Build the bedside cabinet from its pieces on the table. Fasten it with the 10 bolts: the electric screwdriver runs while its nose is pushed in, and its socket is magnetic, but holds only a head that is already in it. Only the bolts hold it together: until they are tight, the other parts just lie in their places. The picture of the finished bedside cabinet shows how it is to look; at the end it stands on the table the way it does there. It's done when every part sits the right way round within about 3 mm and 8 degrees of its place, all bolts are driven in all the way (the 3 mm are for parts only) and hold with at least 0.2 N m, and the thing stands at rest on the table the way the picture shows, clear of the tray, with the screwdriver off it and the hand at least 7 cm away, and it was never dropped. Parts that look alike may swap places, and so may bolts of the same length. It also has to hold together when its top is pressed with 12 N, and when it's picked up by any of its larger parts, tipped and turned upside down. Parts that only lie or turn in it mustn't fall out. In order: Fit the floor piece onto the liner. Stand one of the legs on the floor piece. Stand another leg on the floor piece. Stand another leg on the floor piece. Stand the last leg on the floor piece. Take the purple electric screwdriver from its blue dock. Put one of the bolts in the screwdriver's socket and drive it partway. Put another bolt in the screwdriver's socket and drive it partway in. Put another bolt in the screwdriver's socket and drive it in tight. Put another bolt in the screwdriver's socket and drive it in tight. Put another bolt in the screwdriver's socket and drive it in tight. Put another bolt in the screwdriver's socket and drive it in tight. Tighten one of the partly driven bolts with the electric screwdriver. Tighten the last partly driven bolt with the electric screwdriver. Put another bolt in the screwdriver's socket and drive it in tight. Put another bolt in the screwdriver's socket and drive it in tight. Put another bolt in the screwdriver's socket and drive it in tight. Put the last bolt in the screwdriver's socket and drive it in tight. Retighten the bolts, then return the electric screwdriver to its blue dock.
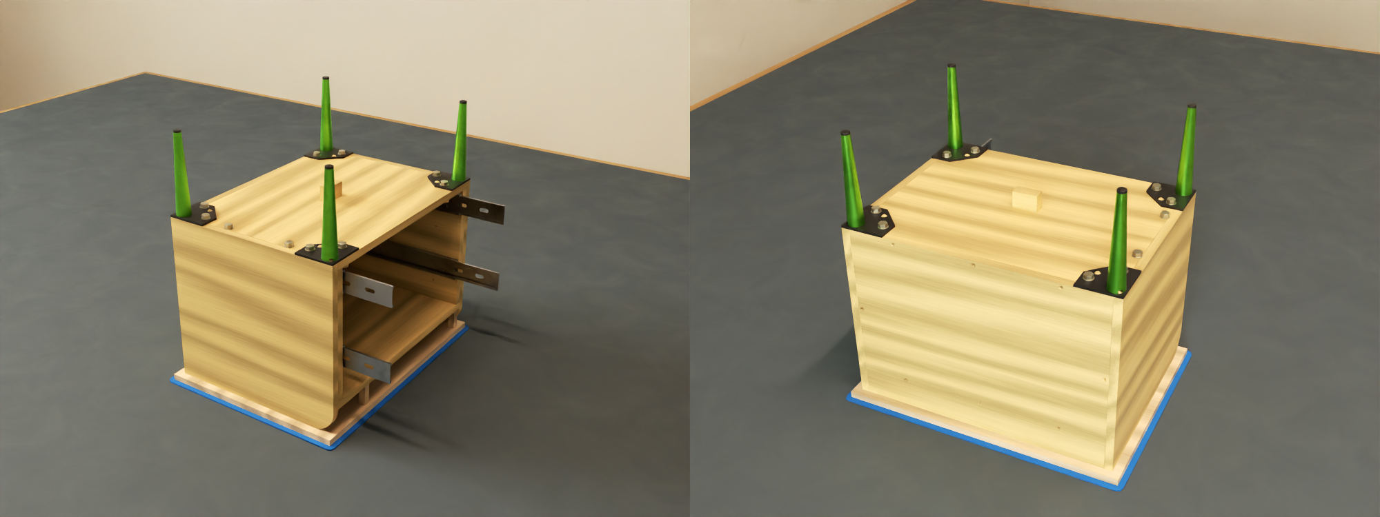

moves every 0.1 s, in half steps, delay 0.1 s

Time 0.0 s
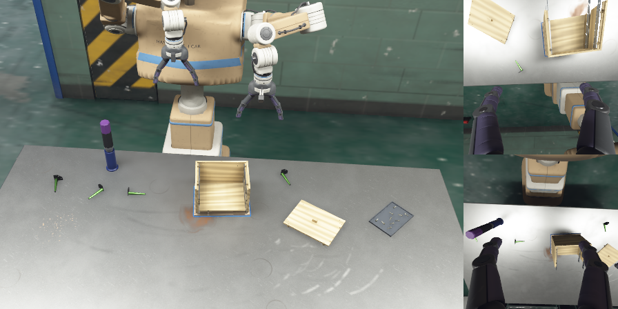C541 R463757637500600502600500493126t500426646i500574647e411677659 L537770608503600501400503505126t500575646i500426647e577694646

R497498503 L498498502
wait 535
B501503500
B505511500
B510522499
B515534499
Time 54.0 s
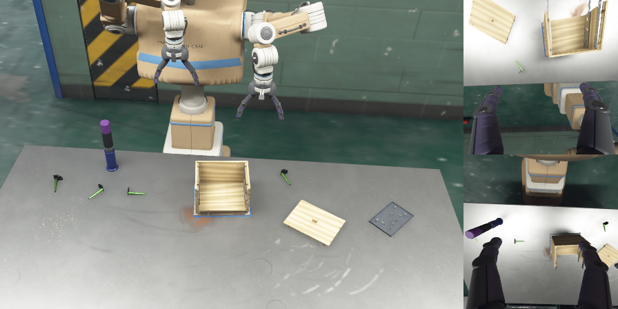C541 R464757636500600501600500493126t500426646i500574647e413677658 L538770608503600500400503505126t500575646i500426647e578694646

B520544498
B524553498
L504498501 B526557498
B527561498
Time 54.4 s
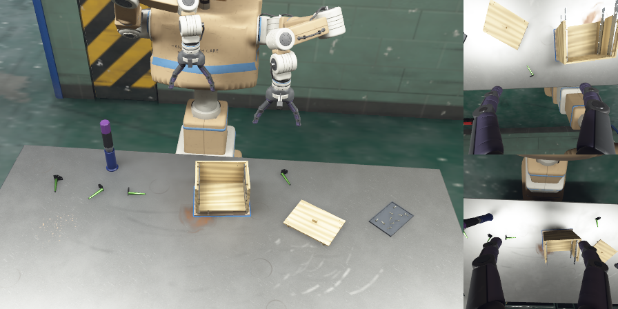C541 R481757627500600502600500493126t500426646i500574647e429677650 L555770598503600501400503506126t500575646i500426647e594694636

B528562498
B526559498
B523553499
B521547499
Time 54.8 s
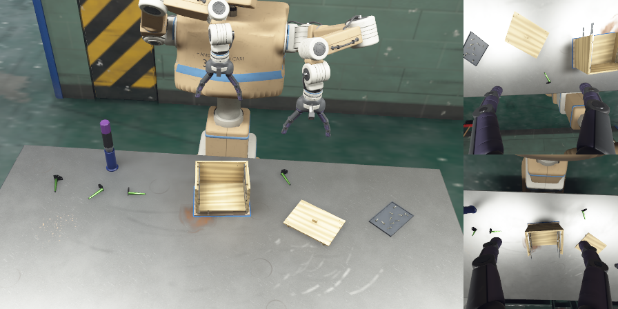C541 R504757615500600502600501492126t500426646i500574647e452677638 L579770585503600501400502506126t500575646i500426647e617694624

B516536499
B511524499
B506512499
hold
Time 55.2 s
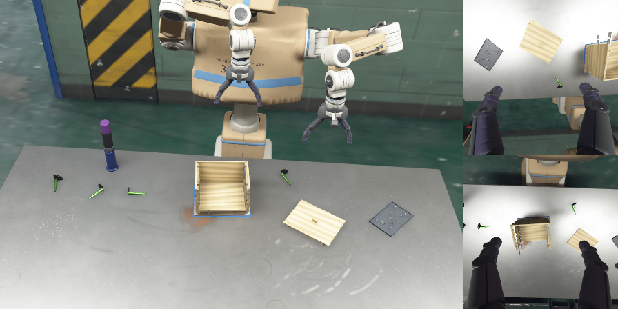C541 R519757607500600502600500492126t500426646i500574647e466677630 L593770577503600501400503506126t500575646i500426647e632694615

hold
hold
R504498501
hold
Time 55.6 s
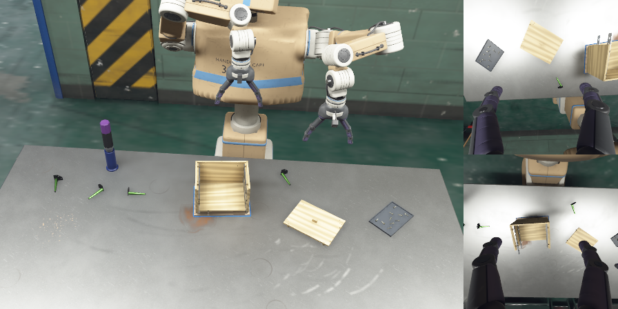C541 R519757607500600502600500492126t500426646i500574647e468677629 L593770577503600501400503507126t500575646i500426647e633694615

hold
hold
hold
hold
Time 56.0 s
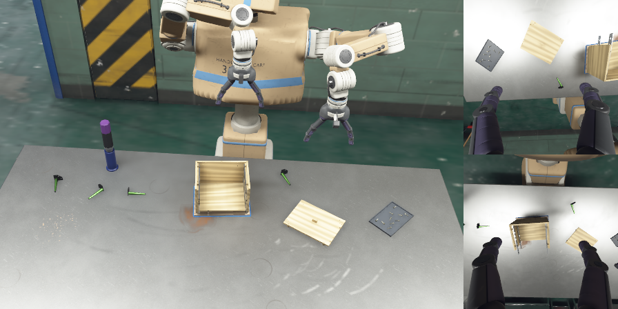C541 R519757607500600502600500492126t500426646i500574647e468677630 L593770577503600501400503506126t500575646i500426647e633694615

hold
hold
E502499
E514493
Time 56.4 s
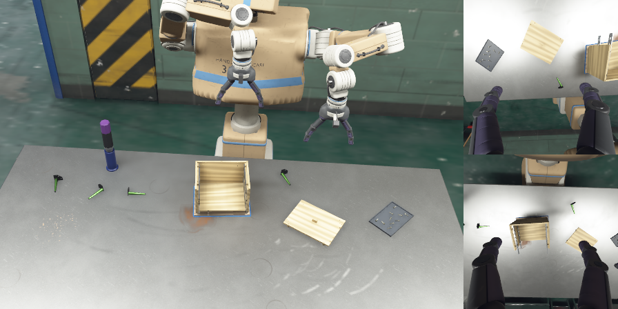C541 R519757607500600502600500492126t500426646i500574647e468677630 L593770577503600501400503507126t500575646i500426647e633694615

E531483
E542478
E535481
hold
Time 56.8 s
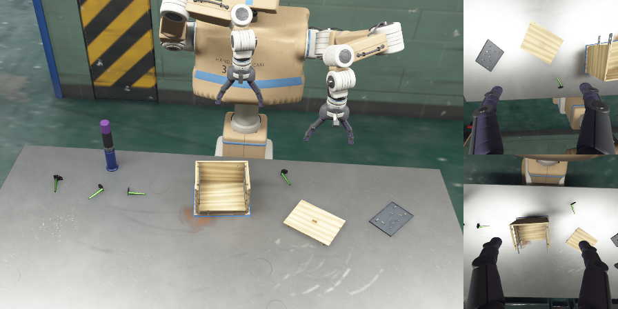C541 R519757607500600502600500492126t500426646i500574647e468677630 L593770577503600501400503507126t500575646i500426647e633694615

hold
hold
hold
hold
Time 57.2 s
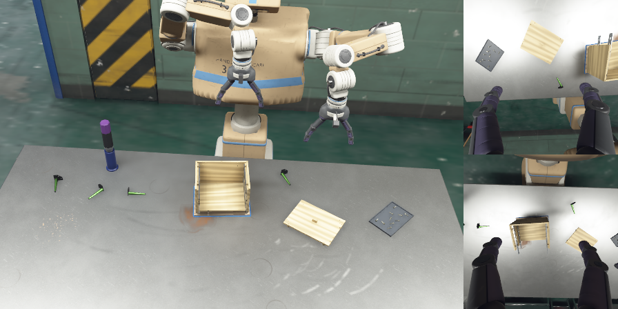C541 R519757607500600502600500492126t500426646i500574647e468677630 L593770577503600501400503507126t500575646i500426647e633694615

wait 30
R494498502 L498498502500496500500t500495500i500506500
R482496501 L498508498500478500500t500490501i500506501e494498498
R464498497 L498518494500456500500t500490503i500515504e488492499
R439512490 L495522490500444500500t500482503i500528504e484488499
R419530486 L495522488500440500500t500482503i500531503e484488497
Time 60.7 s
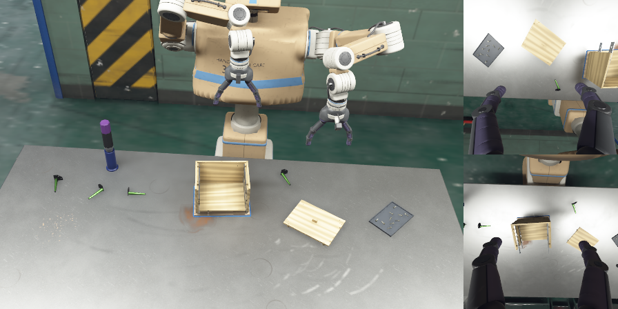C541 R516756606500600501600500492126t500426646i500574647e465677629 L594772576503600501400503491115t500566647i500434648e632693615

R405542485 L497526488498434500500t500480501i500533499
R401544487 L499528488498428498500t500485498i500522496
R403544489 L499532488500424500500t500479495i500531487
R401544491 L499532486500422500500t500469489i500530484
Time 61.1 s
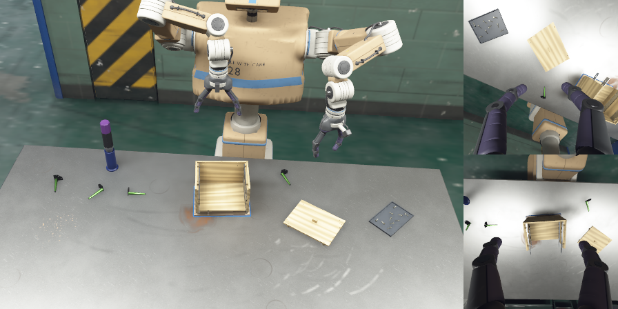C541 R499764603500600502600500492126t500426646i500574647e449680626 L594778573502600502415503448053t500542650i500472649e630694613

R401546491e424528505 L499532486498424500500t500470489i500525487e493524482
R397548491 L499532486498422498500t500509501i500475506
R401544493 L497532488500424498500i500469511
R405540493 L497532488500424500500i500472508
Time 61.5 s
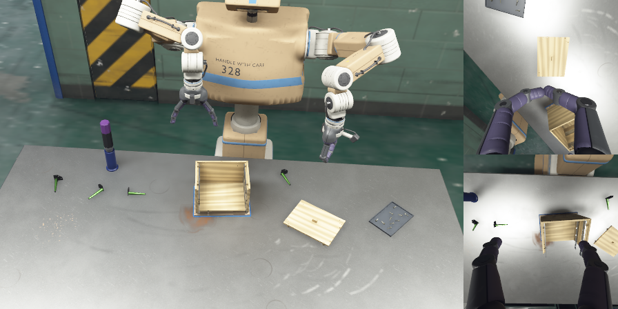C541 R478774600501600502600500492126t500426646i500574647e432687627 L596785570501600503455503411004t500515641i500494638e629699610

R409538490 L499534488498422500500
R417534492 L499532488498424500500
R431528493 L499534488500422500500
R451518493e477514512 L499532486500424500500
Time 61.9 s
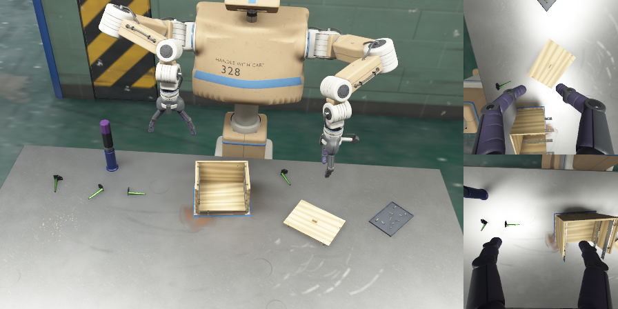C541 R459783598501600502600499492126t500426646i500574647e418694630 L596793568499600503508503400050t500534646i500467646e629706606

R474510496 L501532486500422500500
L503532488498422500500
L501532488498422500500e487518489
R502496504 L499532486498422500500
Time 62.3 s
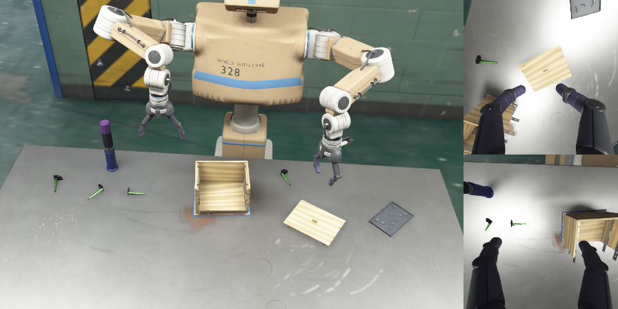C541 R453786597500600502600500492126t500426646i500574647e415696632 L595800566498600503559503419050t500534646i500467646e627712603

L497532486500422500500e481520487
L499532486500424500500
L501534486498422500500
L501532486498424500500
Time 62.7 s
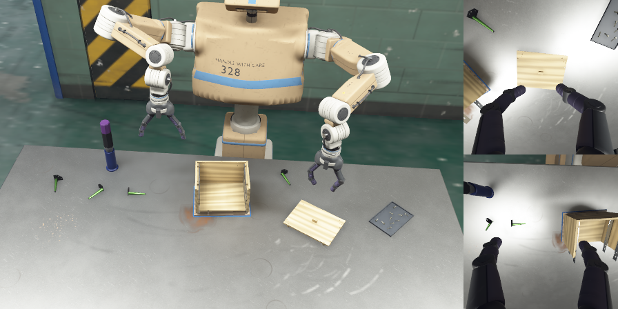C541 R453786597500600502600500492126t500426646i500574647e415696632 L594807564497600501593503462050t500534646i500467646e624717601

L499532488498422500500
L497532488500422500500
L499532488500422500500
L499532486498422500500
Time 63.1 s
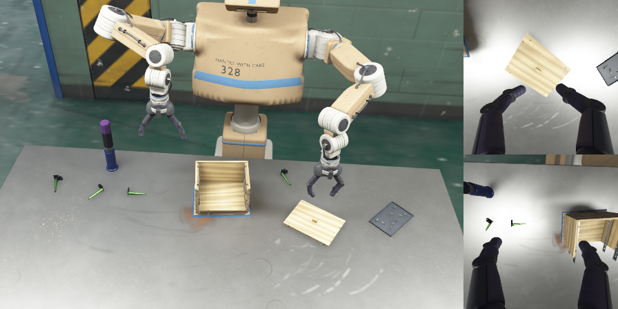C541 R453786597500600502600500492126t500426646i500574647e415696632 L593814561497600500599503516050t500534646i500467646e622724599

L501534486498424500500
L501538488498424500500
L501542492498434500500
L500540496500446500500
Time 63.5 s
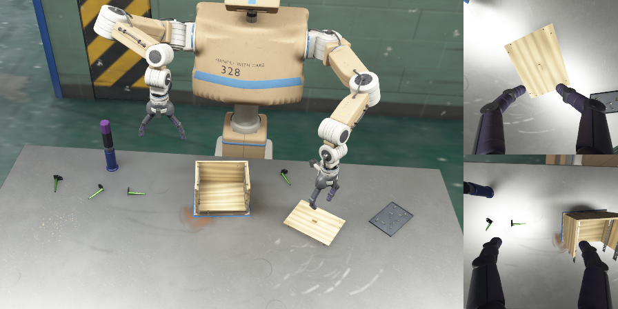C541 R453786597500600502600500492126t500426646i500574647e415696632 L592822558498600498576503565050t500534646i500467646e620732598

L500526500500468500500
hold
hold
hold
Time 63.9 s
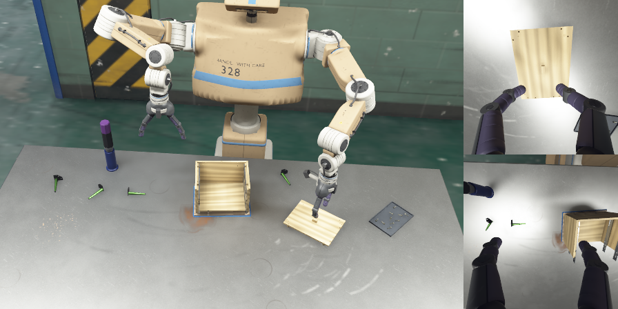C541 R453786597500600502600500492126t500426646i500574647e415696632 L591828557499600498557502582050t500534646i500467646e618737597

hold
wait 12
L500498504t500497500i500503500
L497512508t500495499i500508499e492502499
L495528512498498500500t500487497i500519495
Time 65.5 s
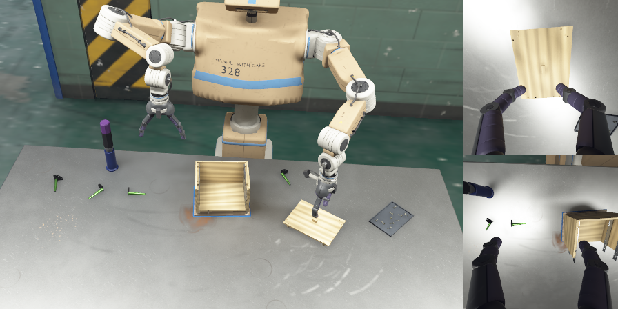C541 R453786597500600502600500492126t500426646i500574647e415696632 L591828557499600498558503582049t500533646i500467646e618737597

L491540517t500480494i500529490
L489546519498498500500t500478493i500530488
L491546517t500485496i500518494
L495542512t500509506i500484509
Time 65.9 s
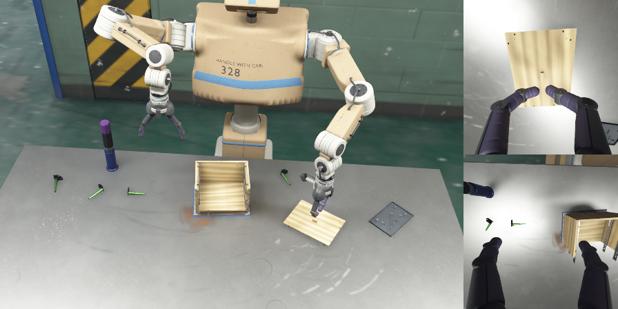C541 R453786597500600502600500492126t500426646i500574647e415696633 L589836559499600497557503582000t500512640i500495638e618740598

L498536506500498500500
L500530502t500510504
L500516500
L500504502
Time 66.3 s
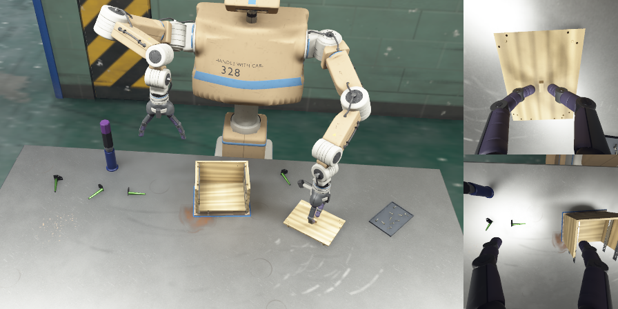C541 R453786597500600502600500492126t500426646i500574647e415696632 L589844560499600497556503583022t500520646i500481646e615746598

hold
hold
hold
Lt500498500i500503500
Lt500495500i500505500
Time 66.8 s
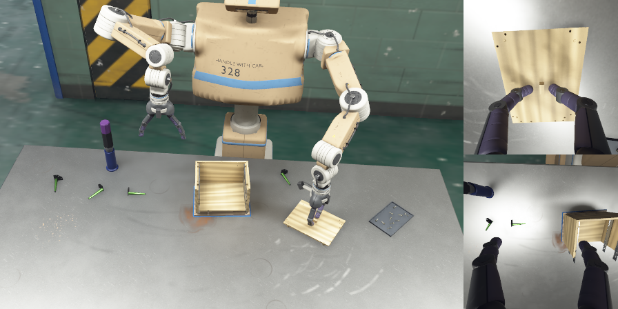C541 R453786597500600502600500492126t500426646i500574647e415696632 L589845560499600497556503583025t500522646i500479647e615747598

Li500505500
Lt500495500i500505500
Lt500495500i500505500
Lt500495500i500505500
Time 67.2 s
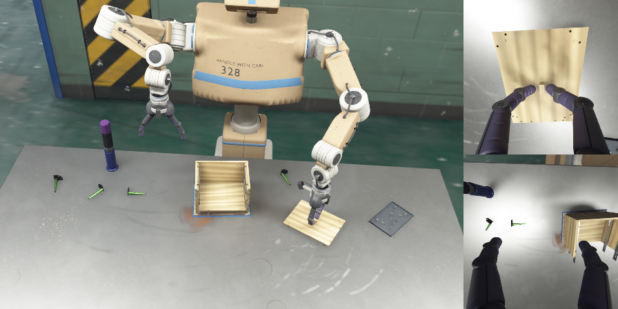C541 R453786597500600502600500492126t500426646i500574647e415696632 L589845560499600497556503583015t500516646i500485647e615747598

Lt500495500i500506500
Lt500501500i500506500
Li500506500
Lt500497499i500504498
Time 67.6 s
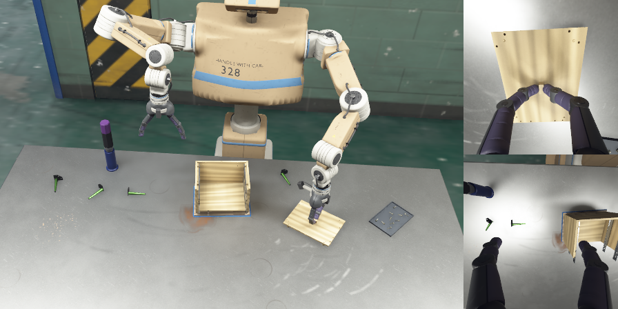C541 R453786597500600502600500492126t500426646i500574647e415696632 L589845560499600497556503583005t500512646i500490647e615746598

Lt500486495i500516491
Lt500477489i500528482
Lt500476487i500532478
hold
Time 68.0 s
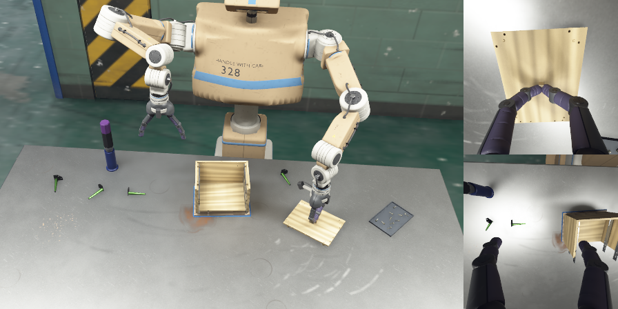C541 R453786597500600502600500492126t500426646i500574647e415696632 L589845560499600497556503583000t500509645i500495645e615747598

Li500532478
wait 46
Li500532479
hold
hold
hold
hold
hold
hold
hold
hold
hold
hold
hold
hold
hold
hold
hold
hold
hold
hold
L500494504
L500476504
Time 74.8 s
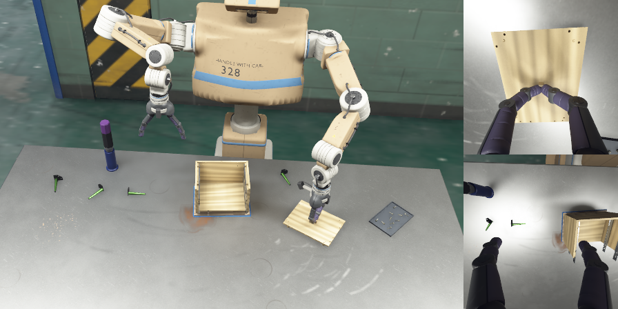C541 R453786597500600502600500492126t500426646i500574647e415696632 L589845560499600497556503583000t500508645i500495645e615747598

L502456504t500478487
L502442502
L502446504
L500466504
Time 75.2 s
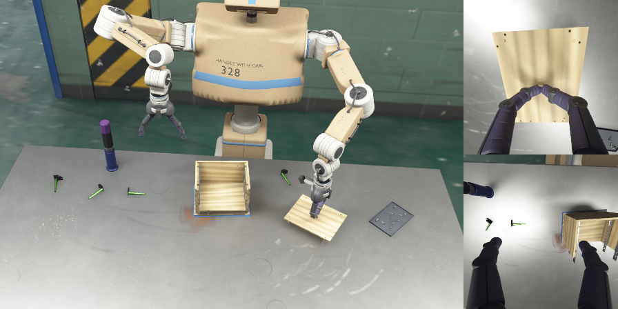C541 R453786597500600502600500492126t500426646i500574647e415696632 L589837560499600496556504583000t500508645i500495645e618742598

hold
hold
hold
hold
hold
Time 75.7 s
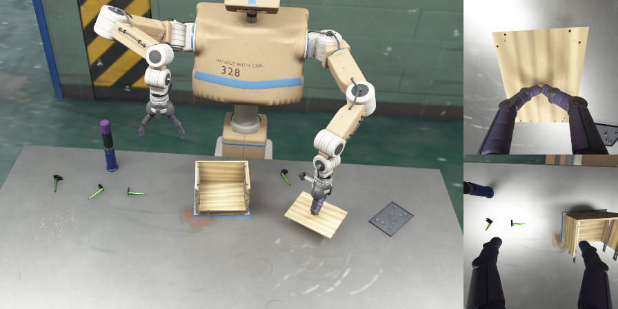C541 R453786597500600502600500492126t500426646i500574647e415696632 L589834560499600497556503583000t500508645i500495645e619740598

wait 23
Li500532478
hold
hold
hold
hold
hold
hold
hold
hold
hold
hold
L500490504
R500494502 L500470504500502500500
R500492500 L496446504500508500500e502464498
L483430509500524500500e496444496
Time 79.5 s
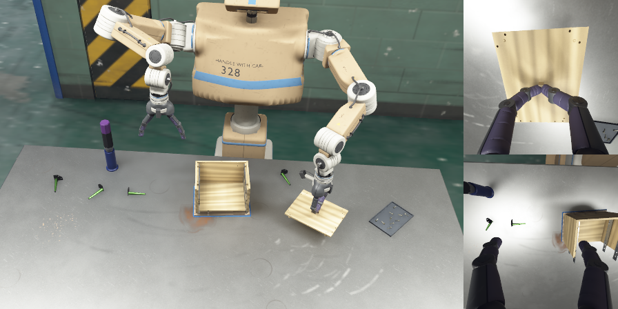C541 R453785597500600502600500492126t500426646i500574647e415696633 L589831560499600497557503582000t500508645i500495645e619739598

Re502498496 L471428516500544500500
L463440519502558500500
L459452517502564500500
L459466519502566500500
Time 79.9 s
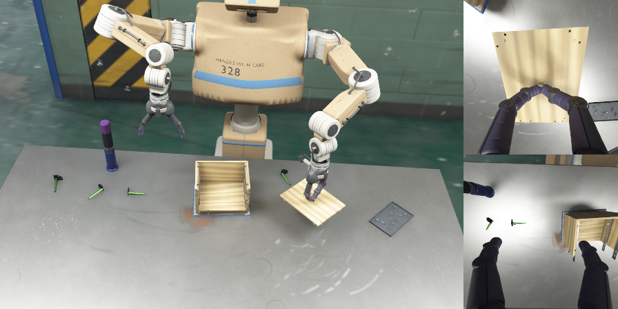C541 R453785597500600502600500492126t500426646i500574647e415695633 L583818563498600497580503560000t500508645i500495645e619727598

L457466517500566502500
L457466517502568502500
L459466517502566500500
L457464517500568500500
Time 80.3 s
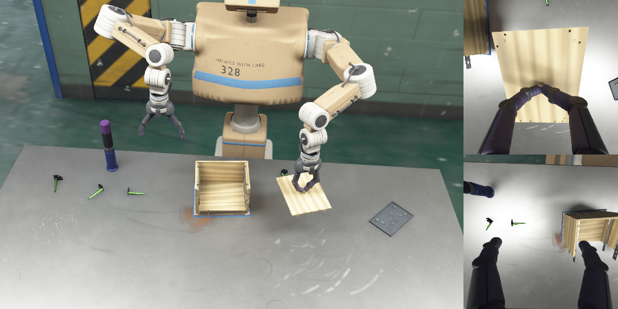C541 R453785597500600502600500492126t500426646i500574647e415695632 L576812566497600500598503517000t500508645i500495645e614722597

L457466519500566502500
L457466519502566502500e464470501
L459470519502564502500
L457474519502566502500
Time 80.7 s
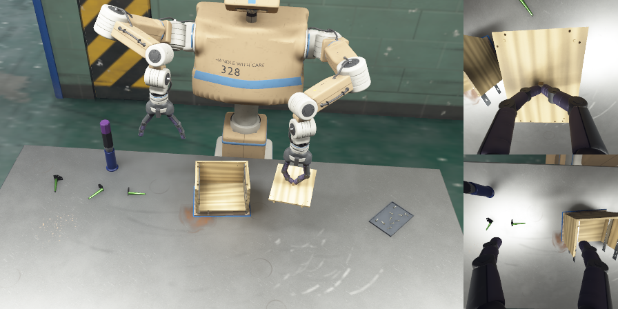C541 R453785597500600502600500492126t500426646i500574647e415695632 L568805569496600502595504470000t500508645i500495645e608716597

L453480519502566502500
L451488520500566502500
L449494522500566502500
L451498522500566502500
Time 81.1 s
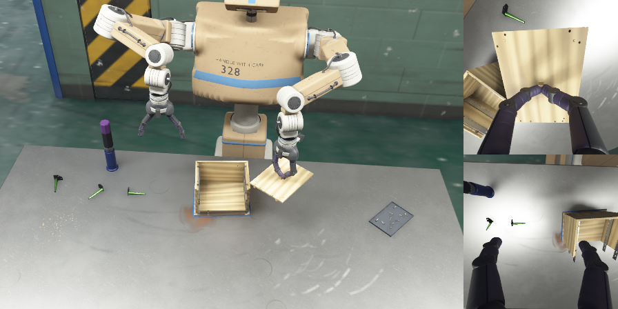C541 R453785597500600502600500492126t500426646i500574647e415695632 L559802572497600504571505430000t500508645i500495645e600712597

L453498519500566502500
L451498518500566504500
L451498518500566504500
L455498519500560504500
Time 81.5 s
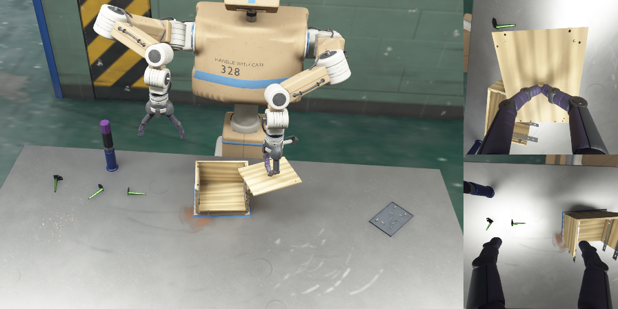C541 R453785597500600502600500492126t500426646i500574647e415695632 L548802574498600506532507405000t500508645i500495645e591711598

L463498517500552502500
L479498512500530502500
hold
hold
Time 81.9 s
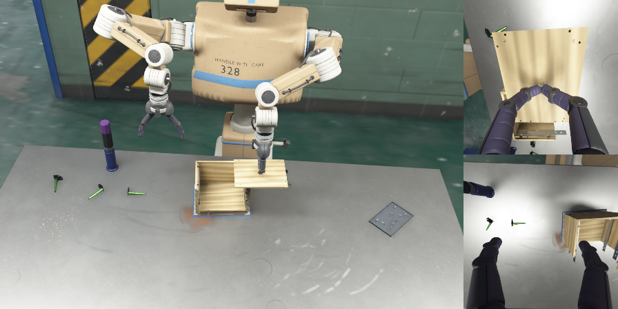C541 R452785597500600502600500492126t500426646i500574647e415695632 L542803576499600507502507400000t500508645i500495645e584710600

L504498502500500500500
hold
hold
hold
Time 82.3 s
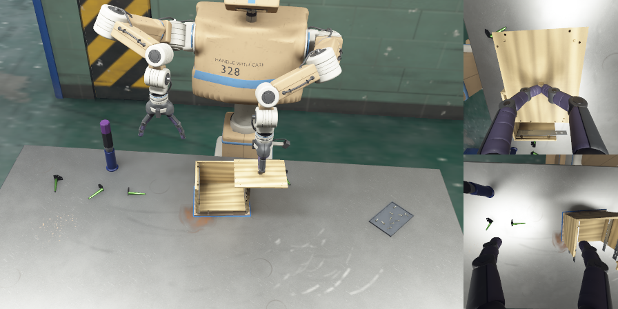C541 R453785597500600502600500492126t500426646i500574647e415695632 L542803576499600507502507400000t500508645i500495645e584710600

hold
B499493500
B498481501
R498498504498500498500 B497466502
B495454502
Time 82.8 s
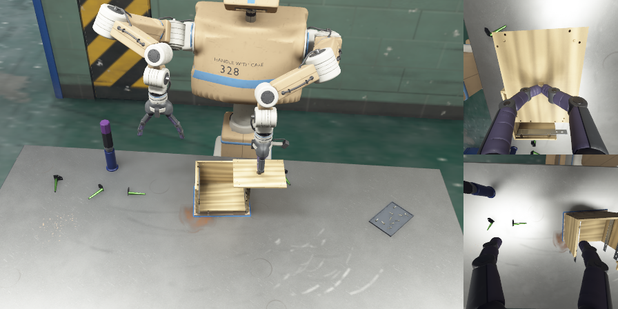C541 R451785597500600502600501492126t500426646i500574647e412695633 L540803576498600507502507400000t500508645i500495645e581710600

B494447502
R498498502500500500500 B494446503
B495450502
B496458502
